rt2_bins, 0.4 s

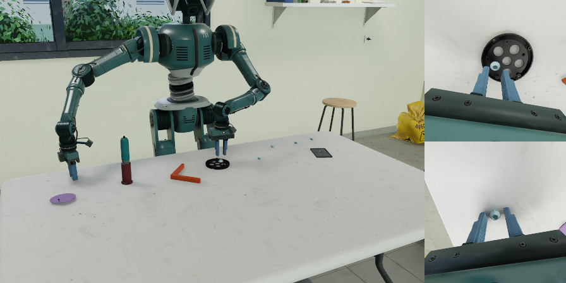R 298 -623 774, 1 5 -100, 99 13 2, 34. L 393 21 811, 0 0 -100, -8 -100 0, 24. Base. Camera 1934 -759 1491, -85 40 -34, 43 90 1

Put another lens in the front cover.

0 128 128 128 128 128 128 211 128 128 128 128 128 128 199 128 128 128
